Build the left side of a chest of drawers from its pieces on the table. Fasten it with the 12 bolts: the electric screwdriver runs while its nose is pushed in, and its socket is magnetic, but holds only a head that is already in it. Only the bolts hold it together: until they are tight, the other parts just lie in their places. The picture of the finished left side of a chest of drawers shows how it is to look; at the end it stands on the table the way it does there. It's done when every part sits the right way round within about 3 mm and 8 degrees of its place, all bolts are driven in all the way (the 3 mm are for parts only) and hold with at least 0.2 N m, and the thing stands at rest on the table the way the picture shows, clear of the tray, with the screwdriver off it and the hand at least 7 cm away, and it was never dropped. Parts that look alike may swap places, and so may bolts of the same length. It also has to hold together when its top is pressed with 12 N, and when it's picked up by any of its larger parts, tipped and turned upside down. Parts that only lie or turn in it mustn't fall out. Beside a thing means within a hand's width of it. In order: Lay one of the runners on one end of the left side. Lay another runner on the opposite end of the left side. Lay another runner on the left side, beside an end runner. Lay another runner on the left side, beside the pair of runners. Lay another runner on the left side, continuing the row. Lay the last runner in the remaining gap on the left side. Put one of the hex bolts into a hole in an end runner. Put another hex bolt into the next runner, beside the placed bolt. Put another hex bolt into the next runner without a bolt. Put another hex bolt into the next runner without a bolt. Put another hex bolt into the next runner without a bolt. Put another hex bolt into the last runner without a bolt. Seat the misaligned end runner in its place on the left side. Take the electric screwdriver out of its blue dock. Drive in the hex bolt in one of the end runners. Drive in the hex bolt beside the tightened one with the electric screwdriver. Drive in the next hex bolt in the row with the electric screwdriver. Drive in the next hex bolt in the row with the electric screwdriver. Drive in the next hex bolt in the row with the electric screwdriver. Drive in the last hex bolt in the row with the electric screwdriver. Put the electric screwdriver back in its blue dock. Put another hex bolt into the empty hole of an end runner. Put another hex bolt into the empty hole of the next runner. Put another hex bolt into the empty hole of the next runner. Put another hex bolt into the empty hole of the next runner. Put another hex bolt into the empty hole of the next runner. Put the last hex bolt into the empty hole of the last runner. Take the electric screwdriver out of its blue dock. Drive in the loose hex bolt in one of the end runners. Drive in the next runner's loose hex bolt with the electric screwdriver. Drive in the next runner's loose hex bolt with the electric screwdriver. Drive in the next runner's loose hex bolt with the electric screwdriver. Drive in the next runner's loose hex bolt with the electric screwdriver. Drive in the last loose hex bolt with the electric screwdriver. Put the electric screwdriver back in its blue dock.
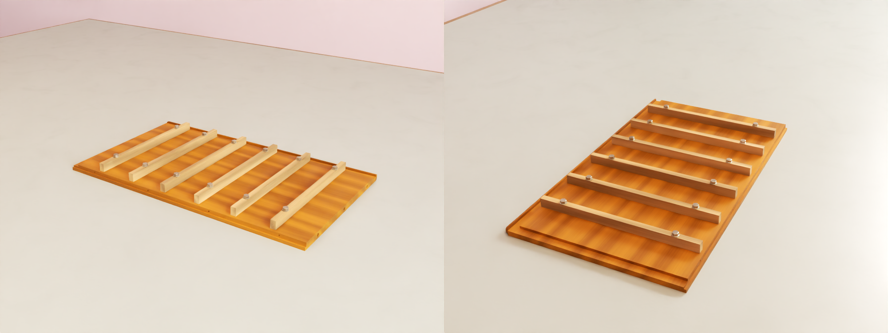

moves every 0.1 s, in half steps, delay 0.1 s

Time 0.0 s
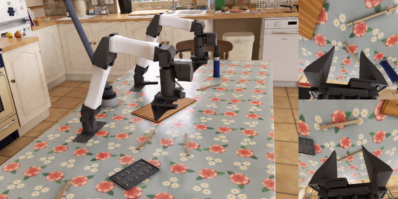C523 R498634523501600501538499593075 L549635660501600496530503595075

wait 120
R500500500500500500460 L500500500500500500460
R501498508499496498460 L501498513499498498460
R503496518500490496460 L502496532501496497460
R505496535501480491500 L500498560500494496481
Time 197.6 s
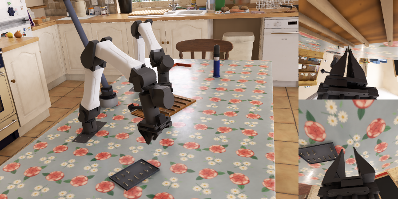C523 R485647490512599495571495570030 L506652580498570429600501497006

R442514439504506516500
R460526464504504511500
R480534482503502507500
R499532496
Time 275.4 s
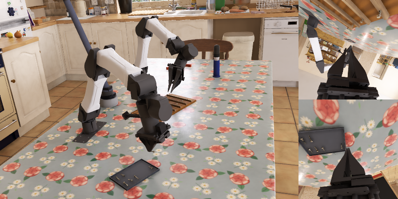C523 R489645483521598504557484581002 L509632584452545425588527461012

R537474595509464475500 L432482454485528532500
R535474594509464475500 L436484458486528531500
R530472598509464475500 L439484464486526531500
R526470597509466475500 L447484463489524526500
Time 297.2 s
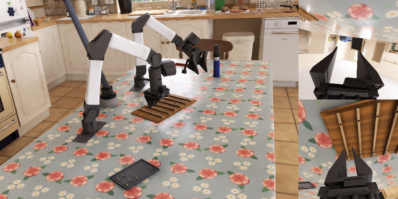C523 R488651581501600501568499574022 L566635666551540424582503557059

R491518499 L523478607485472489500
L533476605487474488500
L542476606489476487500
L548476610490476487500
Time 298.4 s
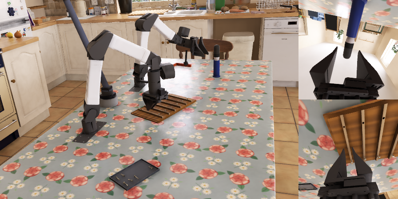C523 R487652581500600500568500573022 L580626719584517448552500585059

hold
L503496507
hold
hold
hold
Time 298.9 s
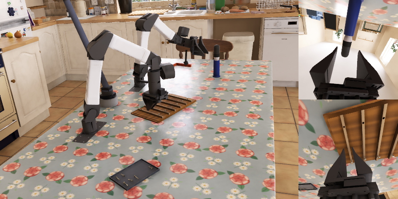C523 R487652581500600500568500573022 L580625720584517449552500585059

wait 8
R496510501499500503494 L507498502
R496512501 L518500491
R496516501 L533500480502500499500
R497522503499502503500 L551500467
R497526503 L565500457
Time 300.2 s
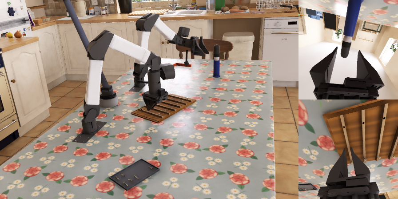C523 R487653581500600500568500573016 L583626718584517449552500586059

R497528503 L569498456
R495526504 L566498461
R494522502 L557498469
R494516502501500502495 L544498476
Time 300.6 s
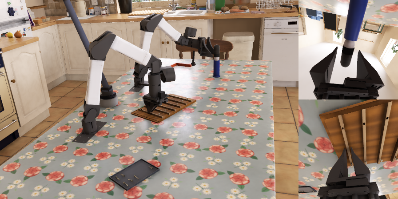C523 R487657582500600500569500573016 L594626710584517448552500585059

R494512502 L530498484
R494510502499500503497 L522498491
R496508501499500503497 L516498496
R496508501499500503497
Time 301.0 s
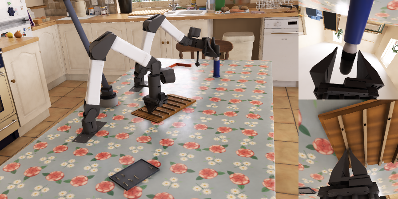C523 R487658582500600500569500573006 L598626708584517448552500585059

L510496498501498497495
hold
L508498499499500498495
hold
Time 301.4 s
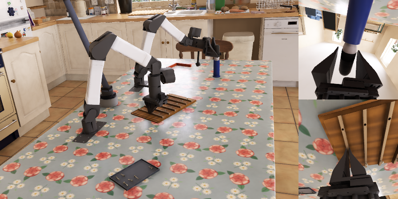C523 R487658582500600500569500573005 L599626708584517449552500586050

L506498498499500498495
hold
L506498500501500497495
hold
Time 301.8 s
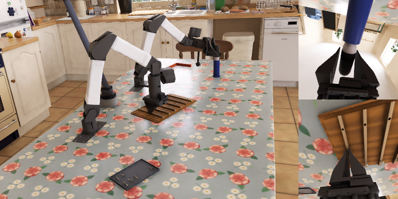C523 R487658582500600500569500573005 L599626708584517449552500586040

L506500498500500500495
hold
L506500498500500500495
hold
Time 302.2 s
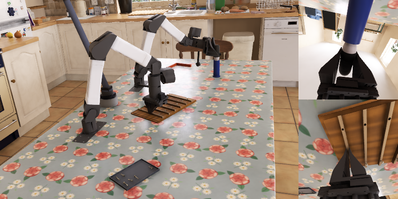C523 R487658582500600500569500573005 L599625708584517449552500586036

hold
hold
hold
hold
hold
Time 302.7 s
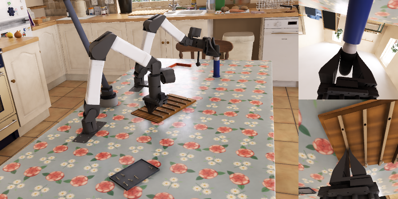C523 R487658582500600500569500573005 L599625708584517449552500586036

hold
hold
hold
hold
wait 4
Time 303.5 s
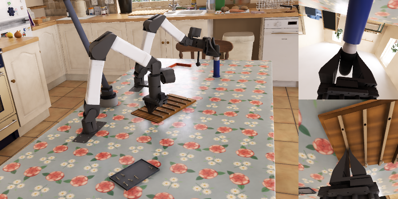C523 R487658582500600500569500573005 L599625708584517449552500586036

hold
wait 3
R499498503500500500500
R504486505501500497500
R507476502502500495500
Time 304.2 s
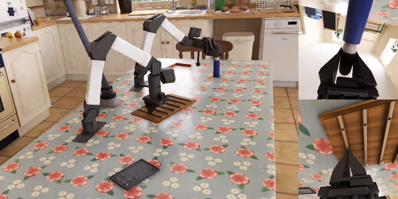C523 R487658582500600500569500573005 L599625708584517449552500586036

R511468496
R512460491
R512456487
R512456482
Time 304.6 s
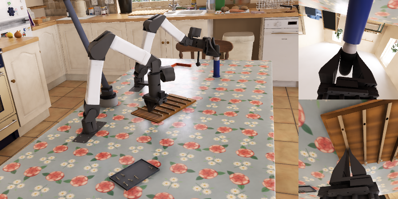C523 R487654581500600500568500573005 L599625708584517449552500586036

R510460483501498497500
R505474490
R497492499500496500500
R494506507499498503500
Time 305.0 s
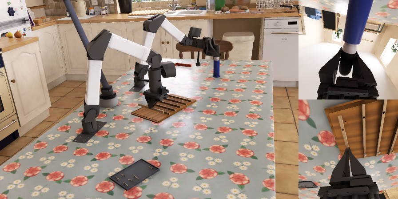C523 R488650579500600500568499574005 L599625708584517449552500586036

R493516509500500504500
R492522512
R490526513
R491522510
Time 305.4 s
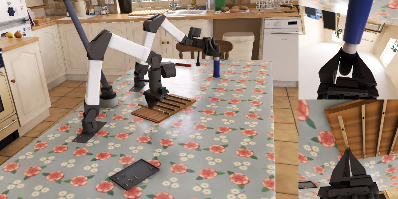C523 R488651580500600500568500573005 L599625708584517449552500586036

R493518509
R494516507
R494514507
R496512506
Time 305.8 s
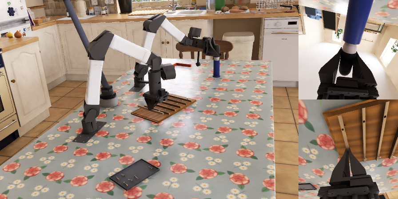C523 R487653581500600500568500574005 L599625708584517449552500586036

hold
R495510504
hold
hold
hold
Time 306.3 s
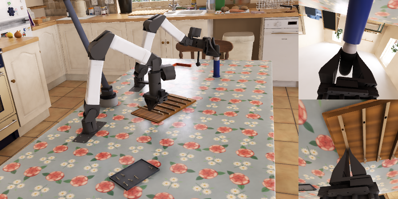C523 R487654581500600500568500574005 L599625708584517449552500586036

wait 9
R496512506
R496514506
R496514506
R496514506
R495514509
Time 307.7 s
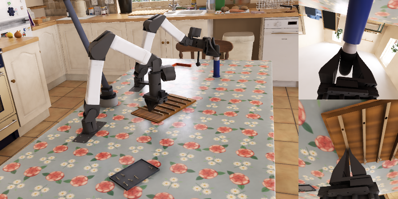C523 R487655581500600500568500574005 L599625708584517449552500586036

hold
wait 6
R495510504
R494512502
R494514502
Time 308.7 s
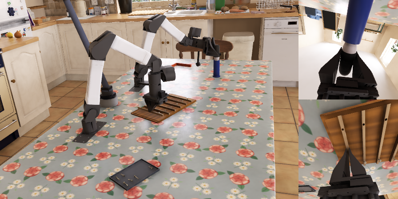C523 R487656582500600500568500574005 L599625708584517449552500586036

R494516502
R494516502
R494514502
R494514502
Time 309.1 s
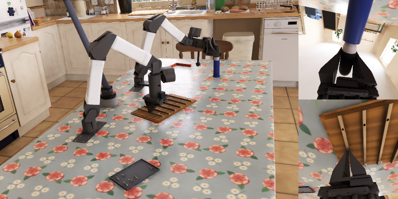C523 R487657582500600500568500574005 L599625708584517449552500586036

hold
hold
R496510501
hold
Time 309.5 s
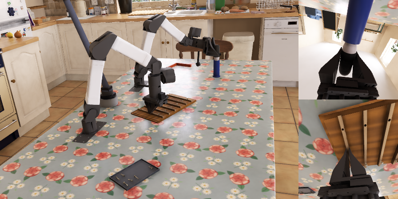C523 R487658582500600500568500574005 L599625708584517449552500586036

hold
hold
R494508502501500502514
R494508502501500502504
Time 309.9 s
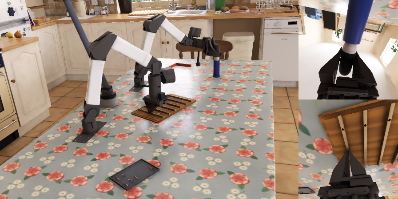C523 R487658582500600500568500574012 L599625708584517449552500586036

hold
R496508501
hold
hold
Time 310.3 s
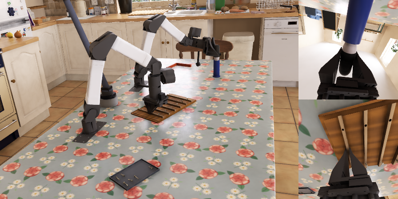C523 R487658582500600500568500574008 L599625708584517449552500586036

R496504501501500502507
R501498502
R504490505501500497500
R509484505
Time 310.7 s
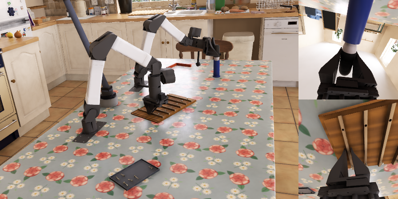C523 R487658582499600500568500574015 L599625708584517449552500586036

R510478505502500495500
R510474505
R508474503
hold
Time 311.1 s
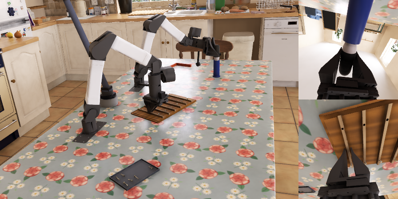C523 R487656582500600500568500574015 L599625708584517449552500586036

R505484502
hold
hold
hold
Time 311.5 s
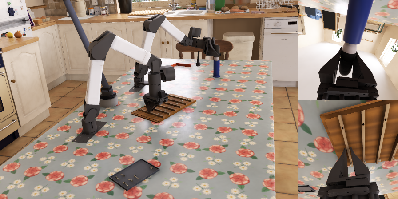C523 R487655582500600500568500574015 L599625708584517449552500586036

R505488502
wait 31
R505480502 L508478499503502492500
R505462502500496496500 L513438499506502483500
R505452502500488494495 L516412496508504477500
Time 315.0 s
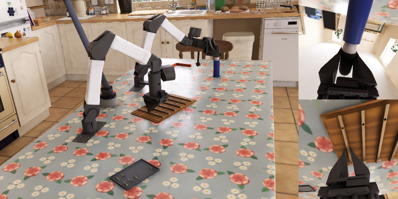C523 R487654582500600500567500574015 L599625708584517449552500586036

R505454502499478492500 L516398496509504475500
R507468506498468490496 L514376497
R508484510497460488497 L510358498
R510492509495456487500 L510340498
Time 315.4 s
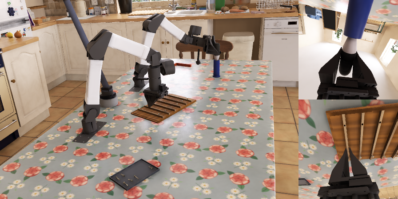C523 R488649582504600499554499584004 L599619708584517449552500586036

R513494510495456487497 L506332493
R514496509495456487500 L502332488508506477500
R515498511495458487500 L495336487
R515500511495456487500 L487350473509512479500
